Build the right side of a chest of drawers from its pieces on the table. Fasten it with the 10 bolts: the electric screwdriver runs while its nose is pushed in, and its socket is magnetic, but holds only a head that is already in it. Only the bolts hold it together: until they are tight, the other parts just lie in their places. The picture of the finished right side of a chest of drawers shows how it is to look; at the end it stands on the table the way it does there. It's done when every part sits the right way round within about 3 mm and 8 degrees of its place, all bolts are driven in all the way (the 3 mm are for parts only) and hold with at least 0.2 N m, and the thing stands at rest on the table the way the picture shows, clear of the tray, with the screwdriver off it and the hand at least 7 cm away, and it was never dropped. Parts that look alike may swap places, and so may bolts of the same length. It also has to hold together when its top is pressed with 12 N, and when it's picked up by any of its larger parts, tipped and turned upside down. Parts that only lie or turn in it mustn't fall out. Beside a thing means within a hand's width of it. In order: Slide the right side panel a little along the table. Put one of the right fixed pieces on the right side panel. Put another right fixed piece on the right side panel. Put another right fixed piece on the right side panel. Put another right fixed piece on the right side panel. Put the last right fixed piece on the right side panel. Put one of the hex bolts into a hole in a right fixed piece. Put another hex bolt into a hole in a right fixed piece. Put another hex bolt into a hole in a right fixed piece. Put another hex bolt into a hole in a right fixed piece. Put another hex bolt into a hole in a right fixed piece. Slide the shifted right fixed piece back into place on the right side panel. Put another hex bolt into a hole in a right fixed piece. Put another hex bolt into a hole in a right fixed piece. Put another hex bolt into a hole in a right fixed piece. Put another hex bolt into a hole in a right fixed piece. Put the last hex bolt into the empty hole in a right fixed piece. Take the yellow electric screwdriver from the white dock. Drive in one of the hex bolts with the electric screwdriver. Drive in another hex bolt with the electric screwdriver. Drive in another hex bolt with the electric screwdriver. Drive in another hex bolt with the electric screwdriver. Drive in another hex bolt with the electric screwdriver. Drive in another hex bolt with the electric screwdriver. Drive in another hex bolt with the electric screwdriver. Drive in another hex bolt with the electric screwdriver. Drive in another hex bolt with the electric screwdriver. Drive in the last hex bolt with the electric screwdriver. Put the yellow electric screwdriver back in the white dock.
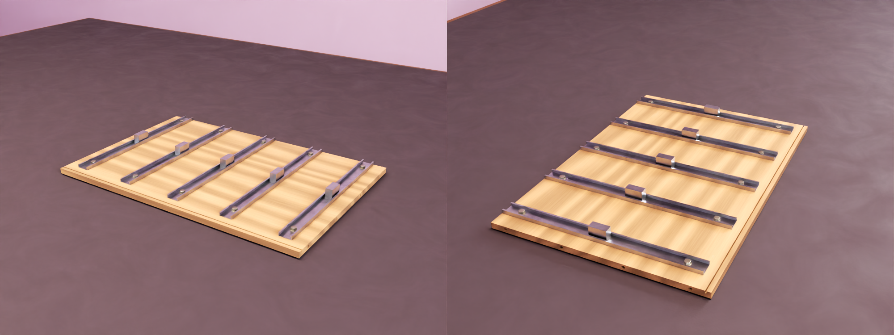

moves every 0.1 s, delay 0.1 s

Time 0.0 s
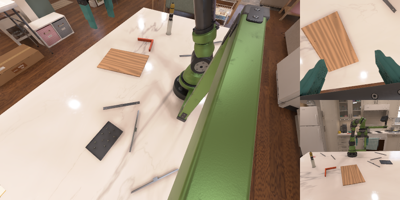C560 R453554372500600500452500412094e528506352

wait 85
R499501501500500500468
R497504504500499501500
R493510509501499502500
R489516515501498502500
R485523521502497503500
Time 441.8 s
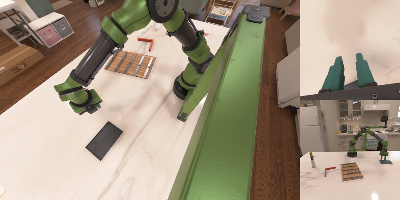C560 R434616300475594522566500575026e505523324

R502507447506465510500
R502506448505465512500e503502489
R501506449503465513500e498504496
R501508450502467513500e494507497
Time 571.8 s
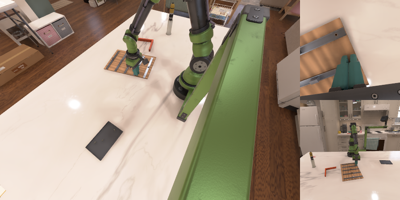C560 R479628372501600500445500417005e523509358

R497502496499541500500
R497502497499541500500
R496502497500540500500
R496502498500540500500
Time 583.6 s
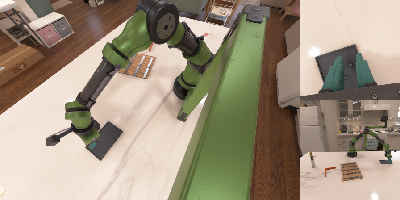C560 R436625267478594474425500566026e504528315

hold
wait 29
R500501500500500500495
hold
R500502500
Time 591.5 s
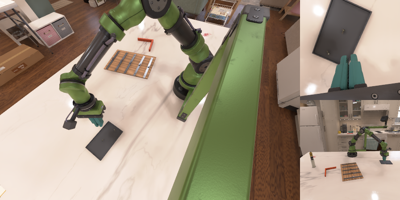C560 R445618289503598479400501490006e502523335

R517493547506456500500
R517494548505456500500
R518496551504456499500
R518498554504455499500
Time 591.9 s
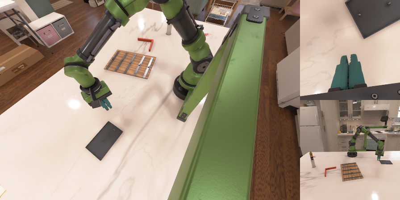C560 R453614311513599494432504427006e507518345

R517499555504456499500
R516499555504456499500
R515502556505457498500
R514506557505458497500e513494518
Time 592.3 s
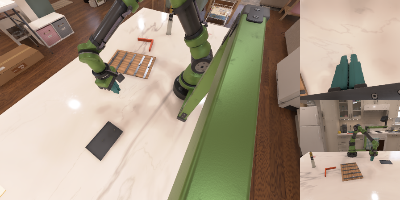C560 R460614334513599508490509401006e514513353

R514508557506459497500
R513509556507460497500
R512509553508462498500
R510508552509463498500
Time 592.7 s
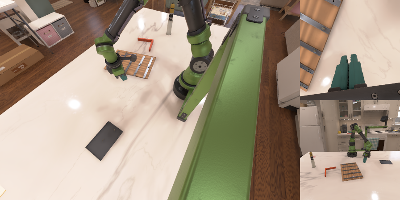C560 R465617355509597522541516410006e518511358

R510508550509465499500
R511509549510468500500
R511511542509474500500
R508513533507480501500
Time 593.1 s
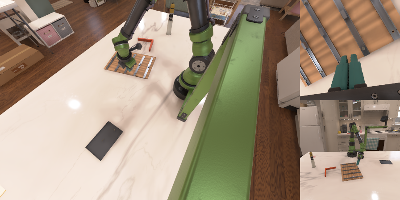C560 R470621377495593536580525445006e524509360

R505513521505487501500
R503512510503494500500
R501508503501498500500
R500504500
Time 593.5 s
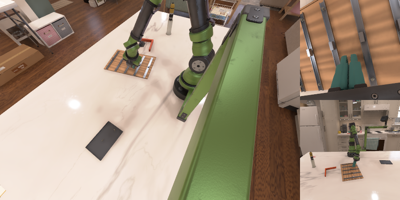C560 R472626387487590541589529465006e523510362

hold
hold
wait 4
R500500501500500500505
hold
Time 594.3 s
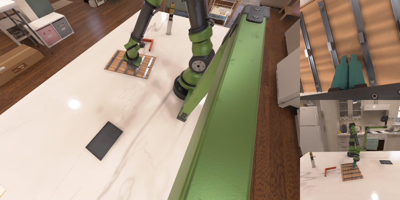C560 R472627387487590541589529465006e522510362

R500500500
hold
hold
hold
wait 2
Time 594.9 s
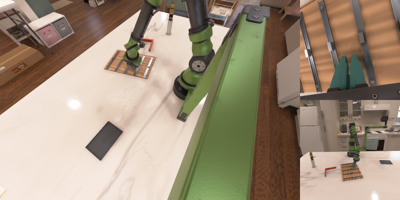C560 R472627387487590541589529466011e522510362

R500500500501500499500
R500499500501500497500
R499499500502500494500
R499498500503499490500
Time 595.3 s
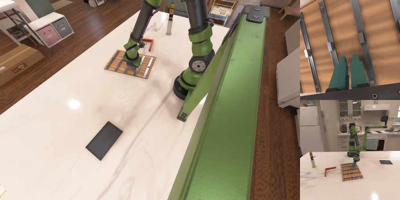C560 R472627387489590542590527466011e521511362

R499498498506498486500
R499497497508498483500
R499497497511499482511
R498497497514499484500
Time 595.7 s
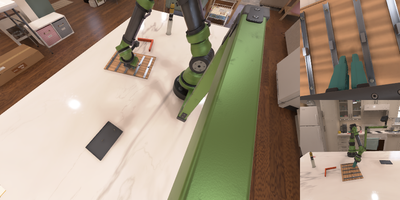C560 R472626387504587549594513469011e516514362

R498498496517499487500
R498498497520499490500
R499498497522500492500
R499499497522500493500
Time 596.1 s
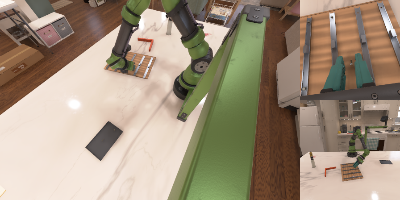C560 R471625385520571568596500472022e504521354

R499500497521500494500e475527476
R500500498520500494500
R500501498518500495500
R499501498514499496500
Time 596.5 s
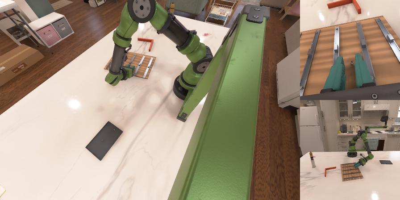C560 R471625384526544586596500471022e493532344

R500500499510500497500
R500500499507500498500
R500500499
hold
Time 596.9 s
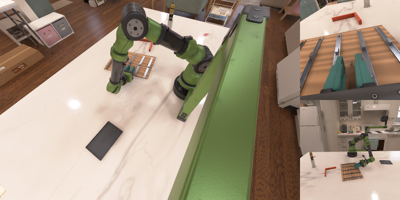C560 R471625383527528592596500472022e489539337

hold
hold
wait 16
R500500500501500500493
hold
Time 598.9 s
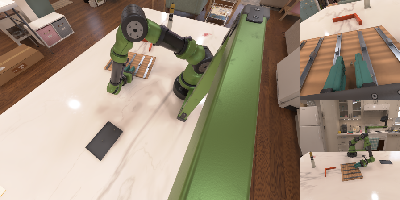C560 R471625383527527592596500472022e489540336

R501501501500501500500
R502502502500502500500
R502502503500503500500
R502502504
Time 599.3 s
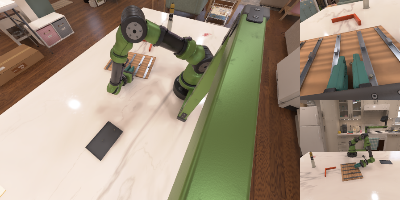C560 R471626383529527592595500470015e489540337

R502502504500502500500
R501501503
hold
R500500501
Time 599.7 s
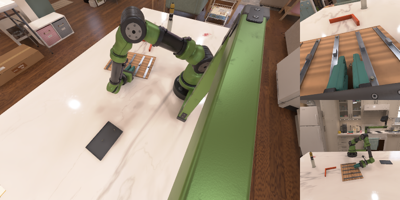C560 R472626385531527591595500468015e488541338

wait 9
R499500499
hold
hold
hold
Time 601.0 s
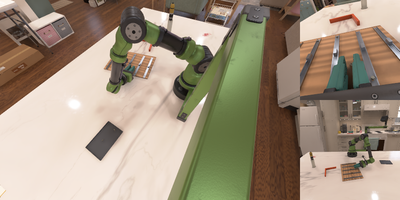C560 R471626385531527591595500468015e488541338

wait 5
R500500500500500500493
hold
hold
hold
R500500500500500500497
hold
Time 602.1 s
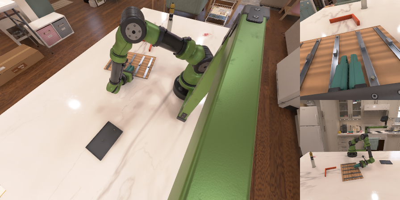C560 R471626385531527591595500468005e488541338

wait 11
R500497500
R500493500
R501488501498500500500
R502485503496499501500
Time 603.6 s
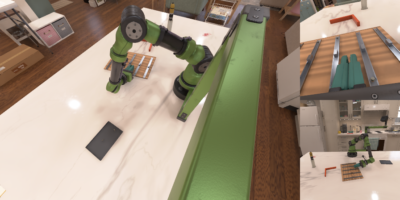C560 R471625385531527591595500468005e489540338

R504484506492498503500
R506485508487497504500
R509490512482495505500
R511495514479494505500
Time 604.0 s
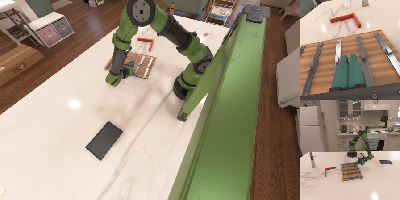C560 R473618387527539588596500471005e496529342

R512497515477492505500
R512498515477490505500
R512499516477488504500
R512499516477486503500
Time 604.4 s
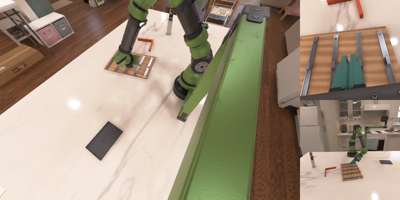C560 R478617394514567573598500482005e513514354

R512500515476484502500
R511501514477482500500
R510502514479481499500
R509503514481481498500
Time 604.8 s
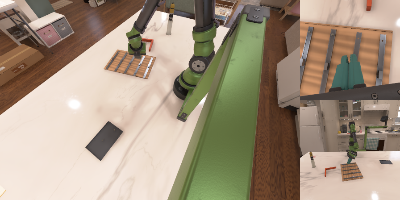C560 R483617400498588548600499505005e531506360

R508504514483480496500
R508504512484478495500
R509505511485476494500
R509506512486474494500e511511535
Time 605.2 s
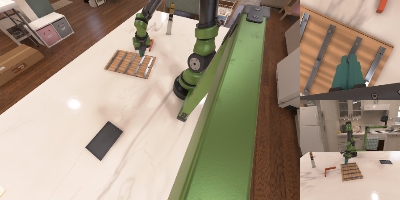C560 R488618407493598519593499538005e539507371

R508507511488475494500
R507508509492480495500
R505509506496486496500e502510519
R503508503498493498500
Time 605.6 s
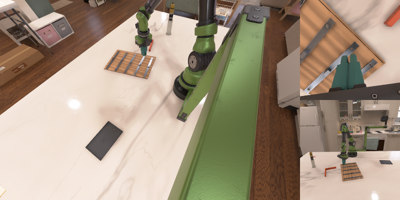C560 R490621411497600503577500563005e542511381

R502505502
R501502501
hold
hold
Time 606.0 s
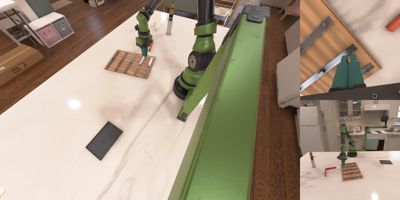C560 R491623412499600501573500568005e542513384

R500500500500499500500
hold
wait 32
R497501501
R494502502
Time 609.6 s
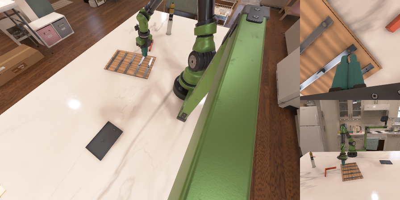C560 R491623412499600501573500569005e542513385

R491505504
R489507505
R491507503
R496506501
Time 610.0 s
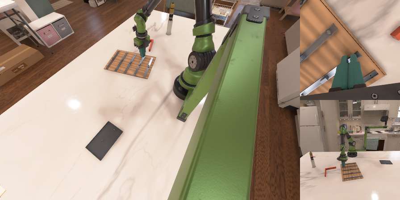C560 R487625413499600501573500569005e539515387

R498503501
R498501501
R497499501
R497499501
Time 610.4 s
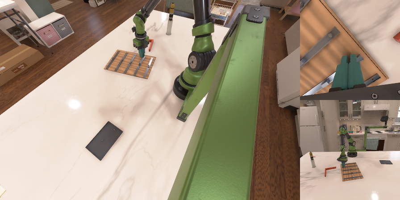C560 R486627414499600501573500569005e538516388

R497499501
R497499501
hold
R499500500
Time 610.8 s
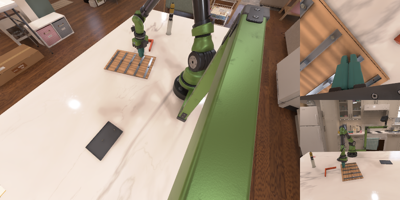C560 R485626414499600501573500569005e537516389

R500499500
R502497499
R507494497
R512493495
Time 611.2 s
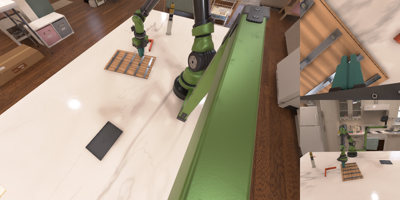C560 R486625414499600501573500569005e538516388

R513494494e511494495
R511496495500500499500
R507498497
hold
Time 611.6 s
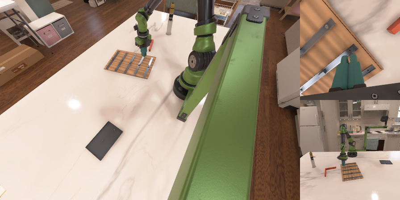C560 R491623411499600501573499568005e542513385

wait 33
R500500501
R498502503
R495503506
R492505508
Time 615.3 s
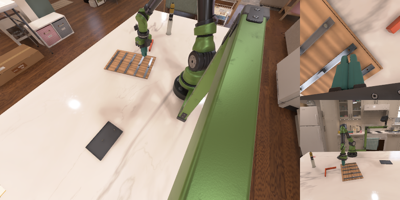C560 R490624412499600501573500568005e541514387

R491505509
R493506507
R495505505
R498505502
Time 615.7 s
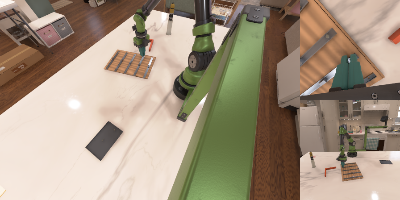C560 R487625415500600501573500569005e539516389

R499503501
R500502500
R500501500
hold
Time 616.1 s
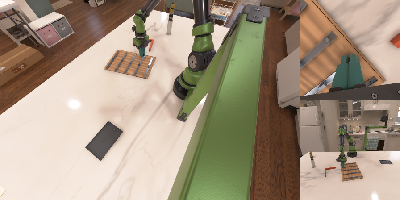C560 R487627416499600501573500569005e539517390

R500501501
hold
R500500501
R500500501
R500501500
hold
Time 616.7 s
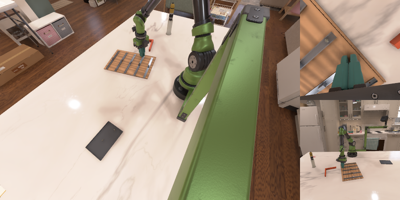C560 R486627416499600501573500569005e538518391

R500501499
R500501500
R500502501
R500502501
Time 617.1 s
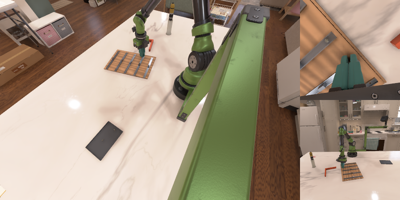C560 R487628416499600501573500569005e538518391

hold
R500501500
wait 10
R500502499
hold
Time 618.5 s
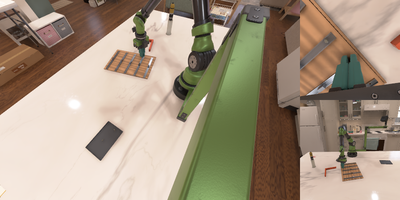C560 R486628416500600501573500568005e538518391

R499501499
R499501500
hold
R499501501
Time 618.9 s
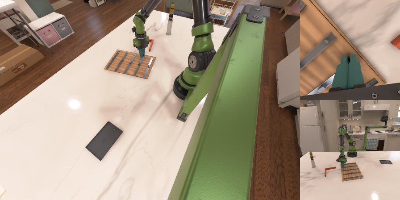C560 R486628416500600501573499568005e538518391

hold
hold
R500501501
hold
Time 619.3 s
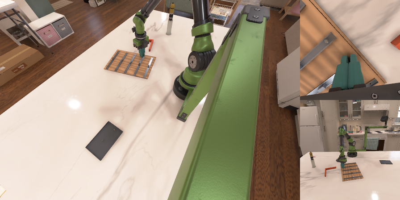C560 R486628416500600501573499568005e538518391

hold
R500501500
R501501500
R501501499
R501502499
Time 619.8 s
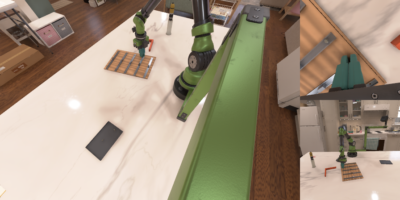C560 R486628416499600501573500569005e538518391

R500502500500502500500
R501503500500507500500
R501503501500515500500
R502502501500525500500
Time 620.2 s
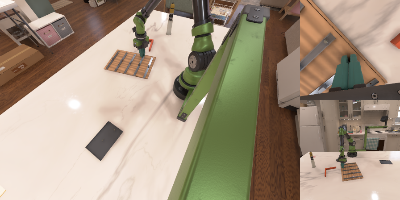C560 R487628416499600502576499565005e538518391

R503502501500533500500
R503502501500537500500
R504502501500539500500
R504502500500540500500
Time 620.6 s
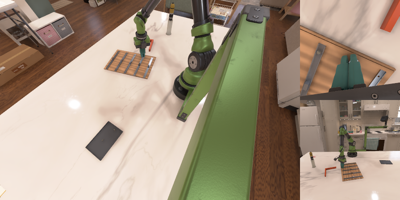C560 R488628417500600502598500520005e536517388

R504503500500541500500
R504503499500541500500
R504503499500540499500
R503503498500540499500
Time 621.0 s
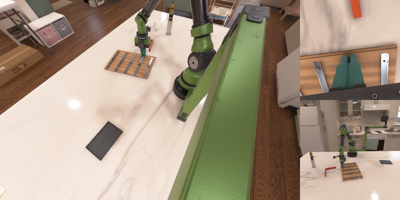C560 R489628417500600501593500462005e533515385

R503503498500541500500
R502503497501541500500
R502503497500540500500
R501502497500540500500
